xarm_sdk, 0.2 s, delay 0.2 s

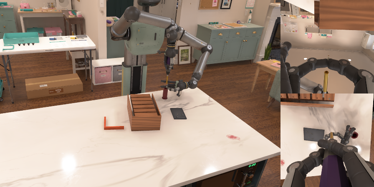R 429 48 1094, 5 0 -100, -99 12 -5, 23, tips 0 -11 144, 23 -8 141, 0 30 146, -23 -8 141. L 417 59 920, 1 -100 0, 100 1 1, 0, tips 0 9 129, 23 -77 145, 0 -5 131, -23 -85 142. Base. Camera 1864 -816 1729, -81 36 -46, 38 92 5
right.set_servo_cartesian([428.6, 48.1, 1093.7, -177.2, 0.1, -97.2])
right.set_gripper_position(157)
right.move_thumb(0.0, -10.6, 144.2)
right.move_index(23.0, -8.3, 141.0)
right.move_middle(0.0, 30.4, 146.4)
right.move_ring(-23.0, -8.1, 141.1)
left.set_servo_cartesian([417.3, 58.7, 919.6, 100.4, 89.6, 11.0])
left.set_gripper_position(0)
left.move_thumb(0.0, 8.6, 128.7)
left.move_index(23.0, -77.4, 145.0)
left.move_middle(0.0, -4.8, 130.5)
left.move_ring(-23.0, -85.3, 142.3)
base.move(0.0, 0.0, 0.0)

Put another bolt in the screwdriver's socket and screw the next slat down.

right.set_servo_cartesian([427.9, 48.2, 1094.8, -177.3, 0.1, -97.2])
right.set_gripper_position(56)
right.move_thumb(0.0, 14.6, 130.3)
right.move_index(23.0, -9.1, 140.5)
right.move_middle(0.0, -4.4, 132.5)
right.move_ring(-23.0, -7.9, 140.8)
left.set_servo_cartesian([416.9, 47.5, 919.4, 77.0, 89.6, -12.4])
left.move_thumb(0.0, 3.0, 124.7)
left.move_index(23.0, -77.4, 144.8)
left.move_middle(0.0, 2.1, 126.7)
left.move_ring(-23.0, -88.7, 140.1)
base.move(0.1, -0.1, 0.0)
